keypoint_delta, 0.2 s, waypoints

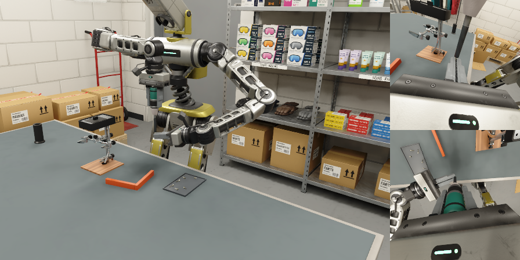R -150 332 1259, 0 100 -1, -88 0 47, 34. L -140 462 1254, -90 18 39, 40 0 92, 2. Base. Camera 595, 1 33 94, 100 -2 0

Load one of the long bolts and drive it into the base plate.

R501507500468500516528500484 L500499500498498496502498504
